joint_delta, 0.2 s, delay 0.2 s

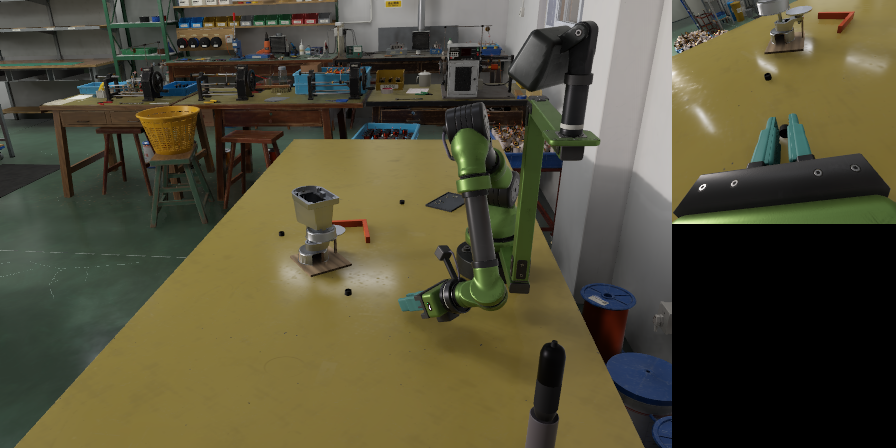R joints -65 46 20 116 -91 100 -42, 196 241 36, 67 -56 -48, -64 -77 1, 16. Camera 173 1244 648, 16 -91 -39, -99 -16 -4

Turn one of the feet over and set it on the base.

R501539515476450583487484
